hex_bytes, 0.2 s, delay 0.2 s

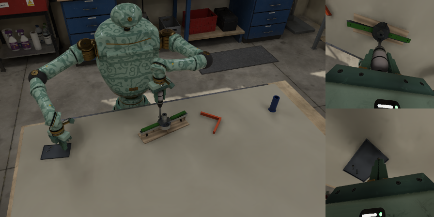R -519 1109 938, 2 100 -1, 89 -2 -45, 2. L -15 947 1146, 1 100 1, -84 1 -54, 36. Base. Camera 1159, 0 66 75, 100 0 0

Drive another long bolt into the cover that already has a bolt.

A1F9468036FB8D896CFF68048007737D47DB83AC2B800800800
